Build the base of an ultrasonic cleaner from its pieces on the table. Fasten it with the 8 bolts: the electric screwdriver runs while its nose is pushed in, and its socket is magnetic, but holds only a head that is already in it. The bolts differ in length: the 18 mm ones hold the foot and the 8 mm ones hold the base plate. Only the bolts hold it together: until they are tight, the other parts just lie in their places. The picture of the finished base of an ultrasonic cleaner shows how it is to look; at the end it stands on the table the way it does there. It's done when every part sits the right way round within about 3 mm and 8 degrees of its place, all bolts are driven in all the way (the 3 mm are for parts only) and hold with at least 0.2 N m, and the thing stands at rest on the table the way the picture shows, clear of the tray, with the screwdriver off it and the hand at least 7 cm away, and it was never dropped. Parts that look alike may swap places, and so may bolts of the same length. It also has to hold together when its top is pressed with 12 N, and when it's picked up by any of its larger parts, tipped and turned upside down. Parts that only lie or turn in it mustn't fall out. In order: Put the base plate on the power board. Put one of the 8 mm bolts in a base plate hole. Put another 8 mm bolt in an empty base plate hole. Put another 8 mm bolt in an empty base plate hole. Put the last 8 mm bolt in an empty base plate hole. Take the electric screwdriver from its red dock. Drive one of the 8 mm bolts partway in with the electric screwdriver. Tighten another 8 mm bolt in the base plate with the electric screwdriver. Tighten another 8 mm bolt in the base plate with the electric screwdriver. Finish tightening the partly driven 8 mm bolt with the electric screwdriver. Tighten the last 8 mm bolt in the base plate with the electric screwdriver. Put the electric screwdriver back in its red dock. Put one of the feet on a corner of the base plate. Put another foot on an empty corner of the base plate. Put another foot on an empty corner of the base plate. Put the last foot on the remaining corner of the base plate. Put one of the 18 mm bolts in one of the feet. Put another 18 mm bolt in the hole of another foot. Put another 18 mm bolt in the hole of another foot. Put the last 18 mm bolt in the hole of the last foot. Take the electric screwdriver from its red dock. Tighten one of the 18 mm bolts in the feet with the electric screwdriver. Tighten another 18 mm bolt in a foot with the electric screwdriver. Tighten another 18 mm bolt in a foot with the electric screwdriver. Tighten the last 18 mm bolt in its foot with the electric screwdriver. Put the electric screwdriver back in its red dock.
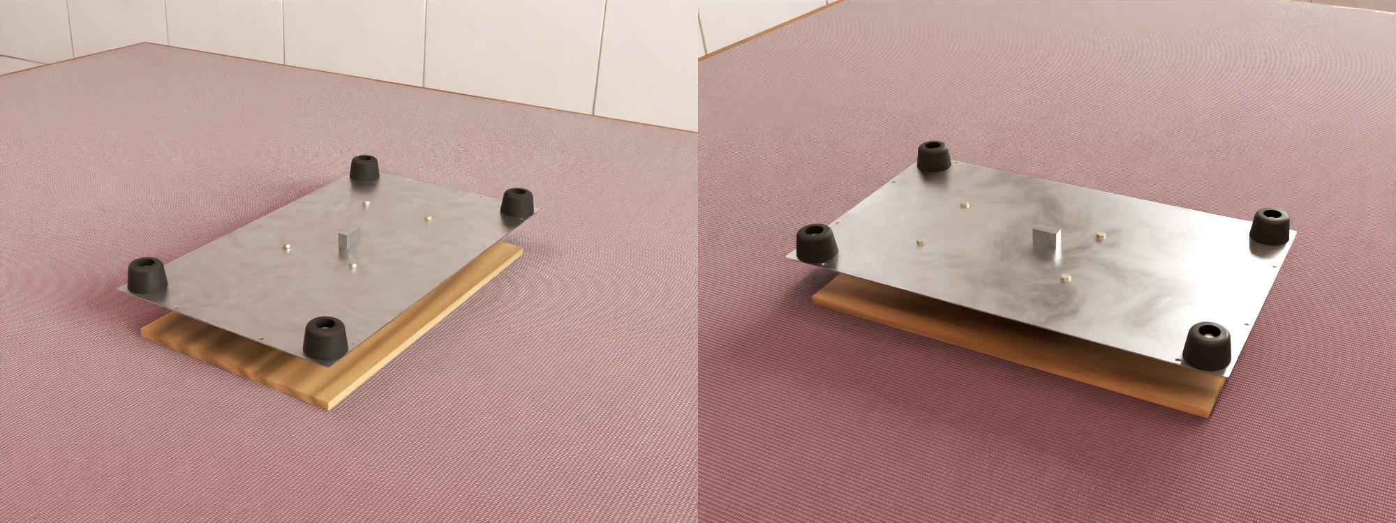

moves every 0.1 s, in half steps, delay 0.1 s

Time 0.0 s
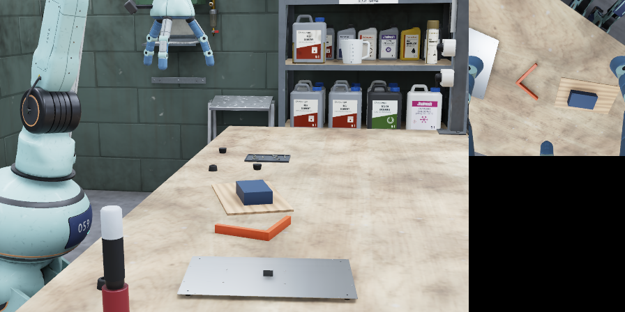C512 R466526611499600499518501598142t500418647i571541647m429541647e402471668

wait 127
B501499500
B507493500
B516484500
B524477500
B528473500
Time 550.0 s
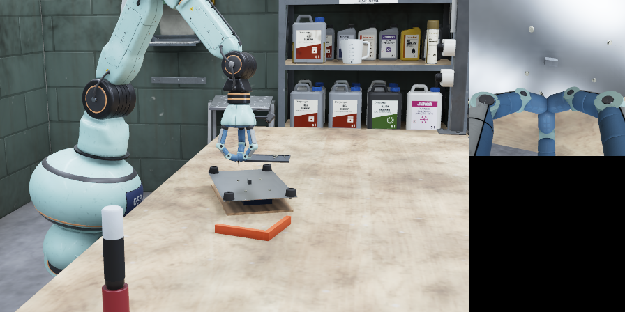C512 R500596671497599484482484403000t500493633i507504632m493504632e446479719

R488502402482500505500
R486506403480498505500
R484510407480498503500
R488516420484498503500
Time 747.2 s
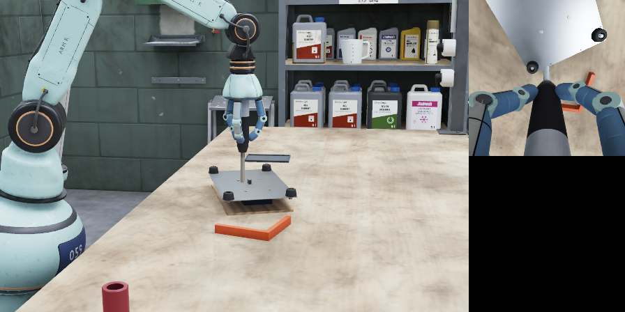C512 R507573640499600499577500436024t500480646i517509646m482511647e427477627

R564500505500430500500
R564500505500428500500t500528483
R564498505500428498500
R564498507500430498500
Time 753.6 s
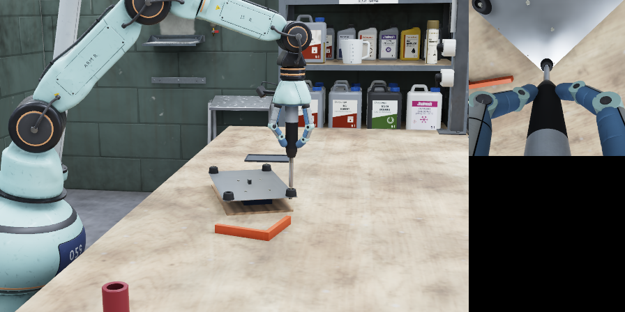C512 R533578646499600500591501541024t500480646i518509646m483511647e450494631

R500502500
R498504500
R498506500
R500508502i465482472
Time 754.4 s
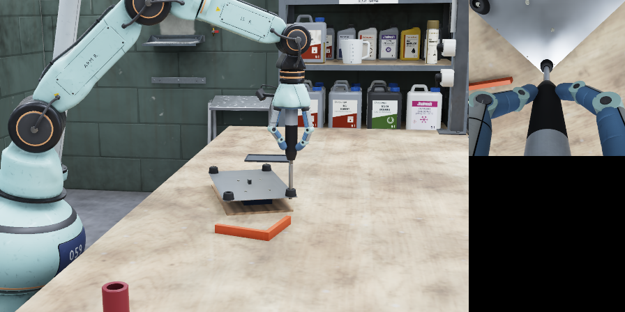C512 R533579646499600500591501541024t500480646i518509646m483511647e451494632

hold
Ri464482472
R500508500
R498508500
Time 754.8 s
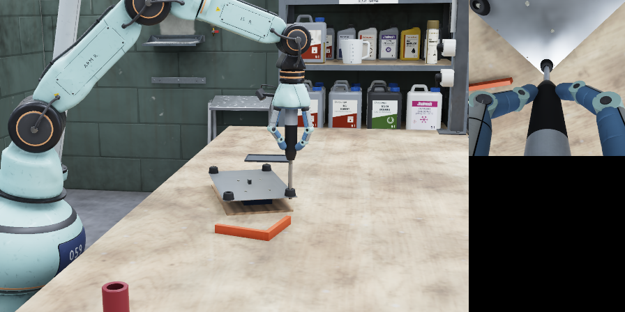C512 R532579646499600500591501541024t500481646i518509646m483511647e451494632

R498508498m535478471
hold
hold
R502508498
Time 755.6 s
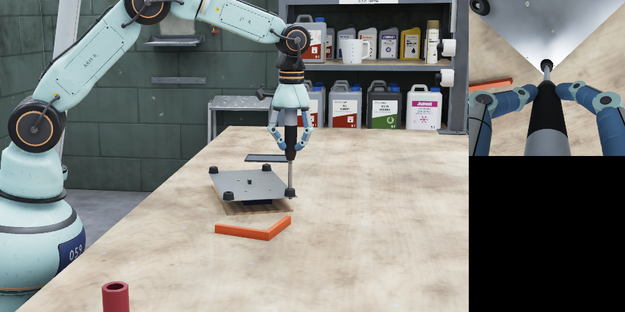C512 R532579646499600500591501541024t500481646i518509646m483511647e450494631

hold
hold
hold
hold
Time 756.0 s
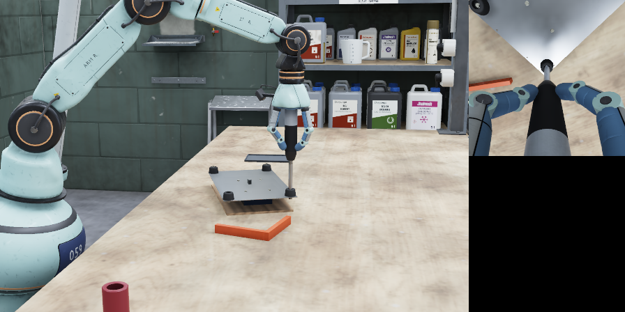C512 R533579646499600500591501541024t500481646i518509646m483511647e450494631

hold
hold
hold
hold
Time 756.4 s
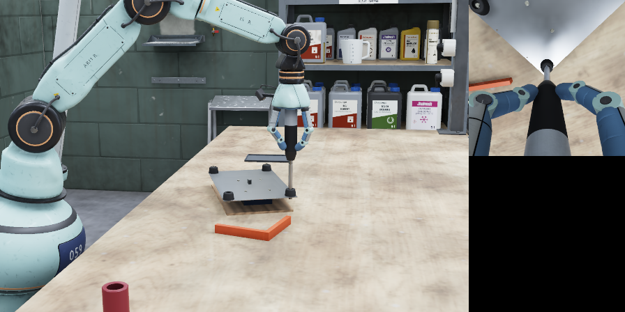C512 R533579646499600500591501541024t500481646i518509646m483511647e450494631

hold
hold
hold
R502508498
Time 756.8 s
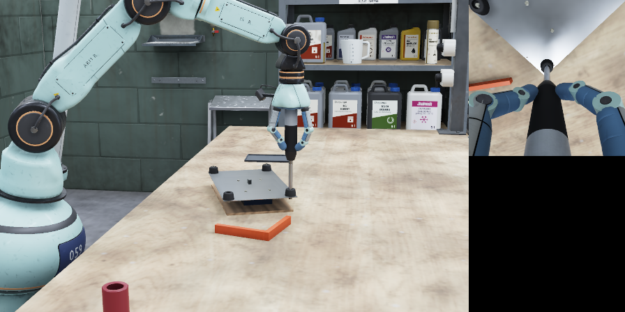C512 R533579646499600500591501541024t500481646i518509646m483511647e450494631

Rm536479471
R502508500
hold
R500508500
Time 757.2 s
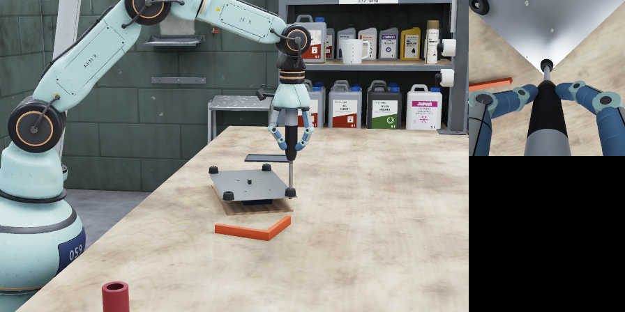C512 R533579646499600500591501541024t500481646i518509646m483511647e451494631

R498508500
hold
R498508498
hold
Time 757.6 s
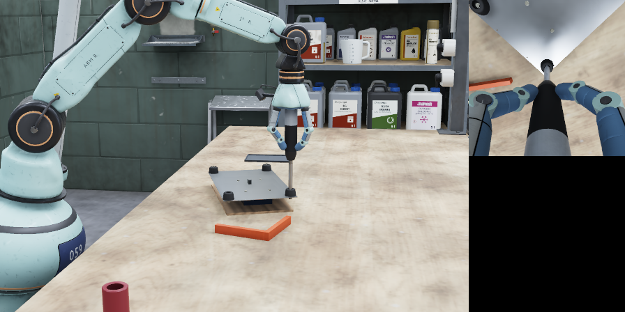C512 R532579646499600500591501541024t500481646i518509646m483511646e450494631

R500508496
hold
hold
R502508498
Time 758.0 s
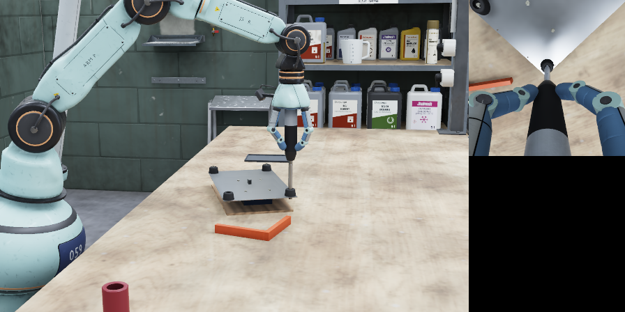C512 R532579646499600500591501541024t500481646i518509646m483511646e450493631

R502508500
hold
hold
Ri463483472
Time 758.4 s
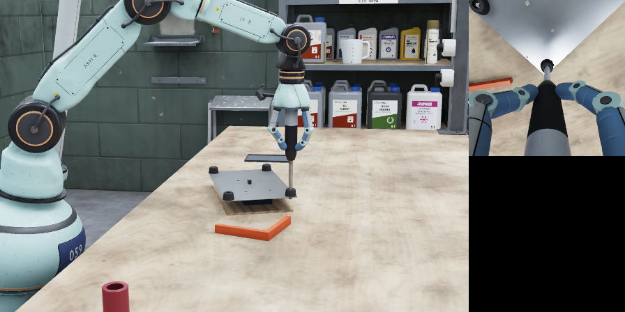C512 R533579646499600500591501541024t500481645i518509646m483511647e451494631

hold
hold
Rt500527484
hold
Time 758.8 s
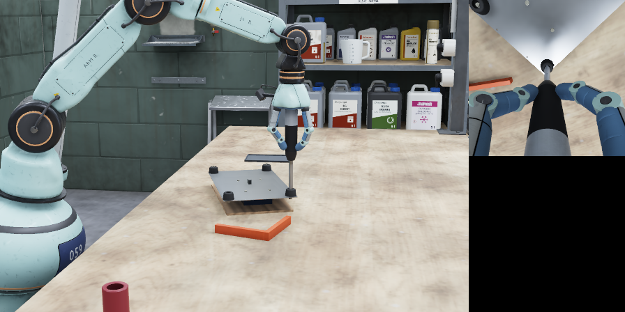C512 R533579646499600500591501541024t500481645i518509646m483511646e450494631

hold
hold
hold
hold
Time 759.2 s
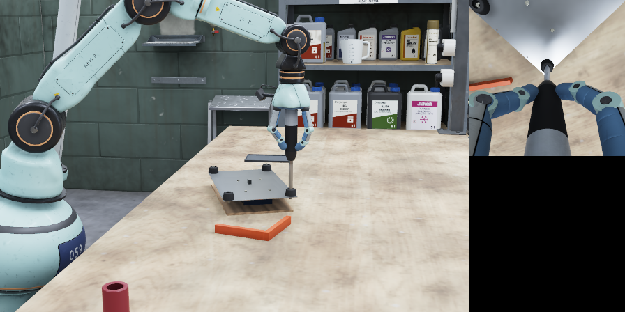C512 R533579646499600500591501541024t500481645i518509646m483511646e450494631

hold
hold
hold
hold
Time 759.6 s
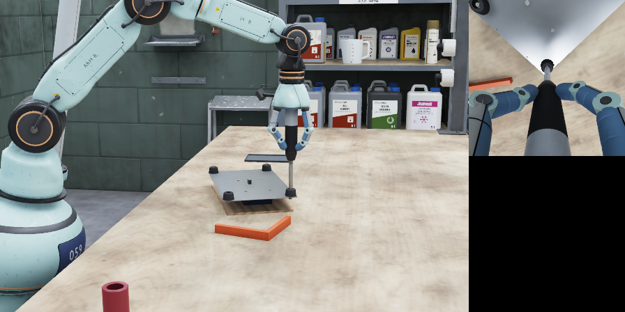C512 R533579646499600500591501541024t500481645i518509646m483511646e451494631

hold
hold
hold
R502508498
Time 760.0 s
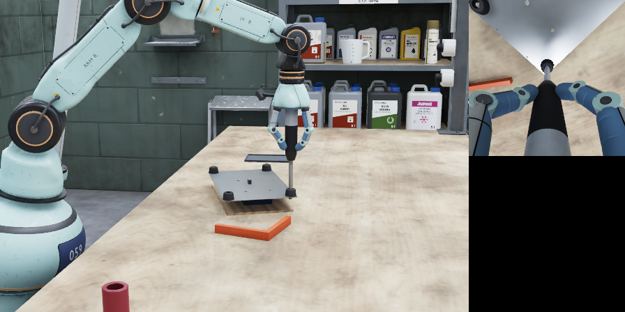C512 R533579646499600500591501541024t500481645i518509646m483511646e451494631

R504508498
R504508500
hold
R500508502
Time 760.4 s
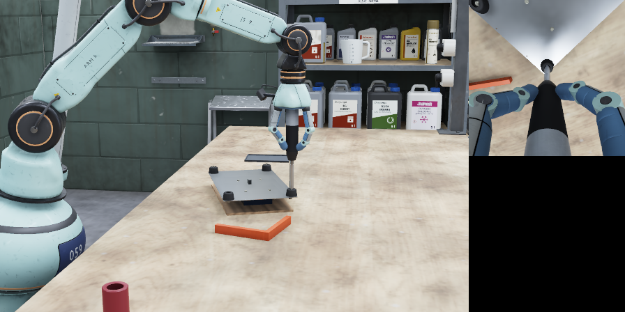C512 R533579646499600500591501541024t500481645i518509646m482511647e451494631

R498508504
hold
R496508502
R496510500m536480471
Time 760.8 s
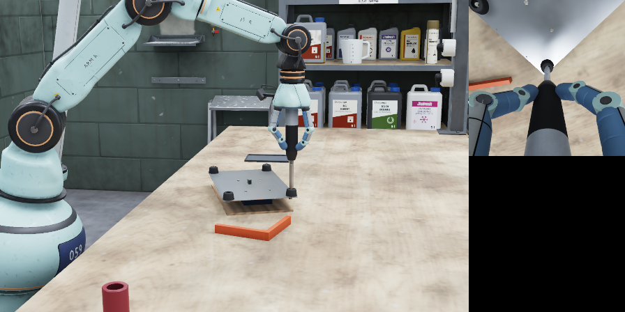C512 R533579646499600500591501541024t500481645i518509646m482511647e451494632

R496510498
hold
R498508498
R500508498
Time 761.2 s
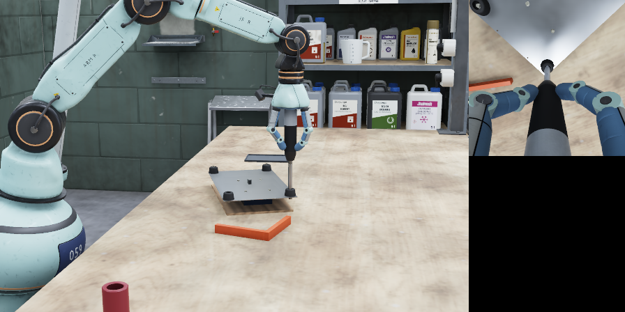C512 R532579646499600500591501541024t500481645i518509646m483511646e450493631

hold
R500508496
hold
R502508496
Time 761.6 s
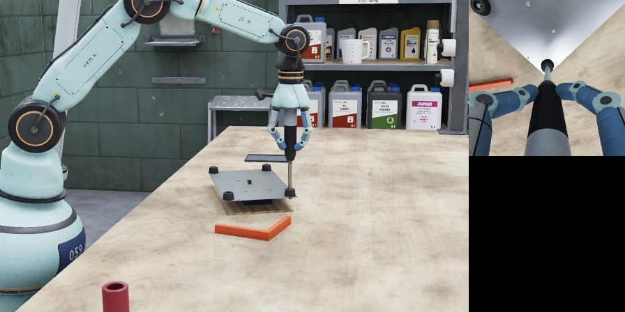C512 R532579646499600500591501541024t500481645i518509646m483511646e450493631

R504508498
hold
Ri463483471
R502508500i463483472
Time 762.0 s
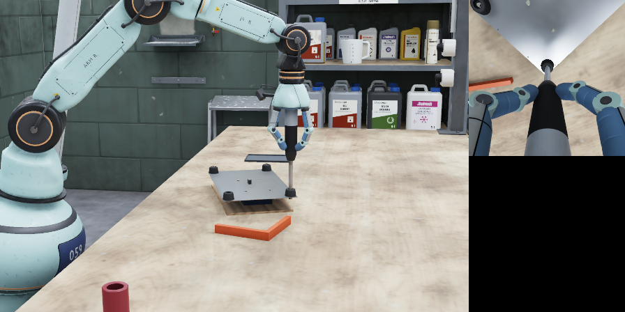C512 R533579646499600500591501541024t500481645i518509646m483511646e450494631

Ri463483471
R502508502
R500508502
R498508502
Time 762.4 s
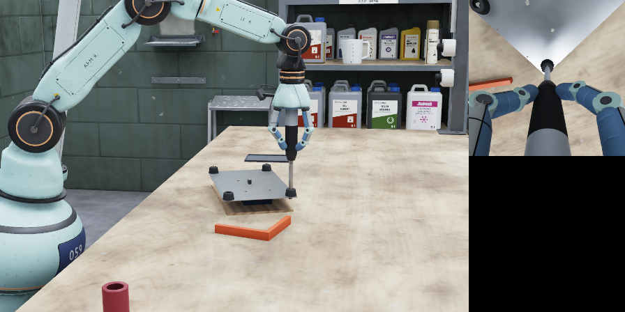C512 R533579646499600500591501541024t500481645i518509646m483511646e451494631

hold
R498508500
R498508498
hold
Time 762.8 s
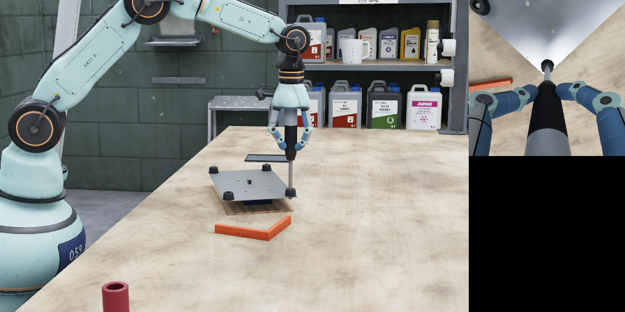C512 R532579646499600500591501541024t500481645i518509646m482511646e450493631

R500508496
Ri463484472
R502508498i463484471
hold
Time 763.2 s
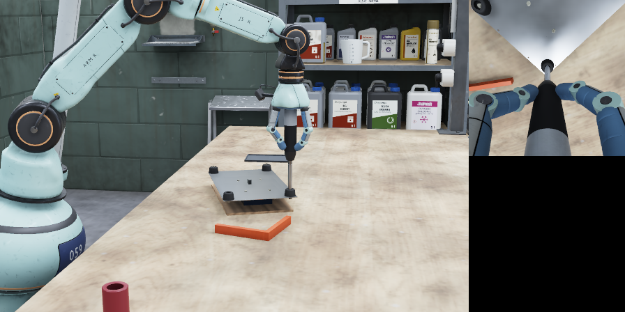C512 R532579646499600500591501541024t500481645i518509646m483511646e450493631

R502510500m537480471
hold
hold
hold
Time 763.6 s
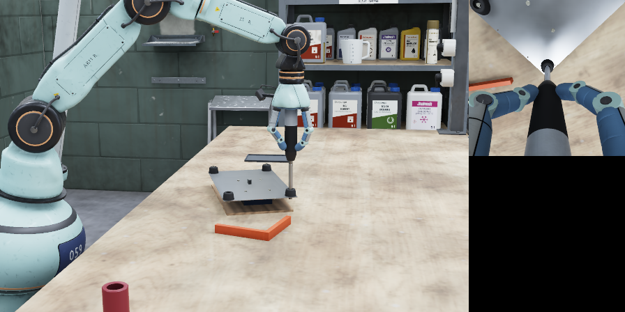C512 R532579646499600500591501541024t500481645i518509646m483511647e450494631

hold
hold
hold
hold
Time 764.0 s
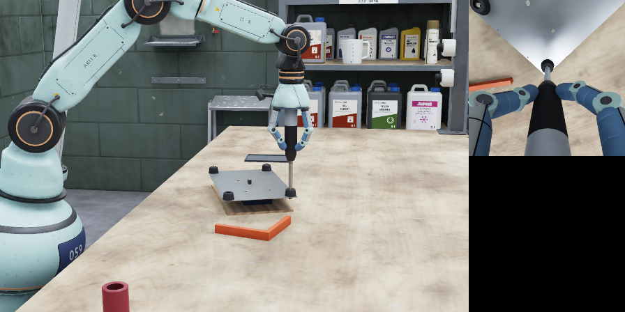C512 R532579646499600500591501541024t500481645i518509646m483511647e450494631

hold
hold
hold
hold
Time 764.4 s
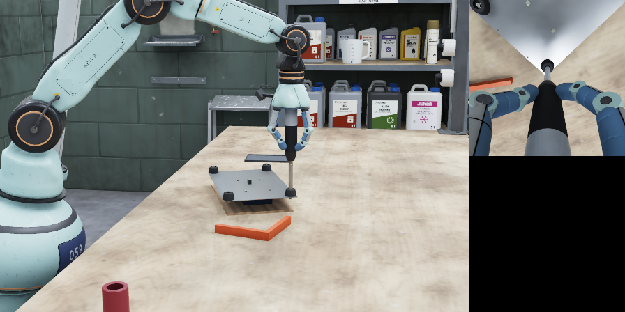C512 R532579646499600500591501541024t500481645i518509646m483511646e450494631

hold
hold
hold
hold
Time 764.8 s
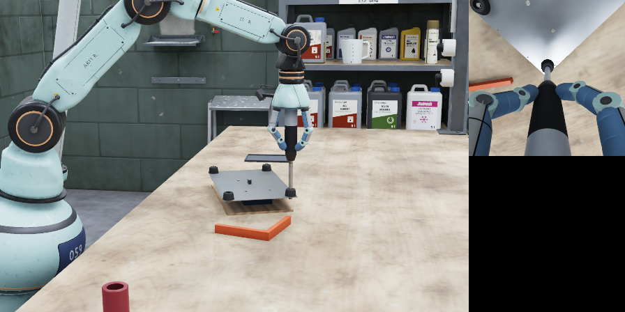C512 R532579646499600500591501541024t500481645i518509646m483511646e450494631

R504510498m537481471
R504510500
R502508502
R500508502
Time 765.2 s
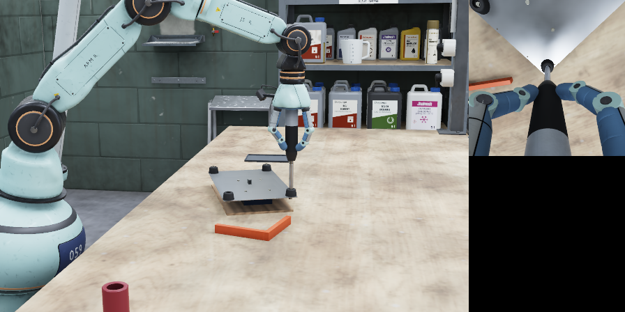C512 R533579646499600500591501541024t500481645i518509646m483511646e451494631

R498508502
hold
R498508500t500526485
R498508498
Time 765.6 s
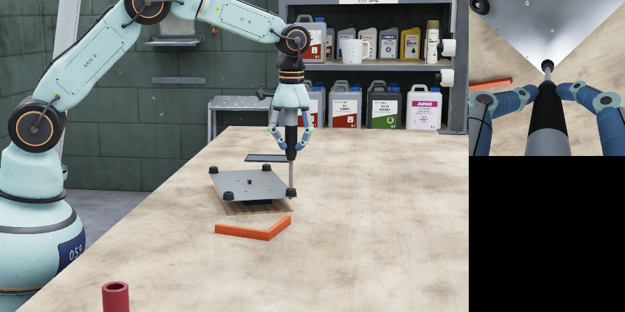C512 R532579646499600500591501541024t500481645i518509646m483512646e450494632

hold
R500508498
R502508498
hold
